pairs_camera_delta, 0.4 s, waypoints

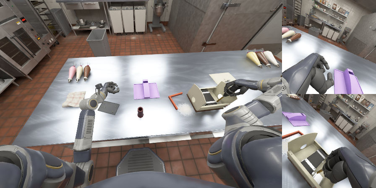R 592 -9 630, -11 58 81, -41 -77 49, 25, tips 15 29 123, 24 67 125, 6 71 124, -10 43 56, -21 42 51. L -159 -47 669, 76 -5 65, 49 70 -52, 3, tips 18 -34 106, 18 -60 108, 6 -44 74, -10 -41 65, -21 -39 60. Base. Camera 673, 0 -59 -80

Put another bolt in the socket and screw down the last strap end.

R: position x=-9 y=+13 z=+8 grip=-15 thumb thumb_x=+2 thumb_y=+30 thumb_z=-12 index index_x=-1 index_y=-10 index_z=-2 middle middle_x=+0 middle_y=-18 middle_z=-8 ring ring_x=-1 ring_y=+0 ring_z=+0 little little_x=+1 little_y=-1 little_z=+0 | L: position x=+0 y=+0 z=+0 rotation rx=+0.0 ry=+0.1 rz=-0.1 grip=-1 thumb thumb_x=+0 thumb_y=+0 thumb_z=+0 index index_x=+0 index_y=+1 index_z=+0 middle middle_x=+0 middle_y=+0 middle_z=+0 ring ring_x=+0 ring_y=+0 ring_z=+0 little little_x=+0 little_y=+0 little_z=+0
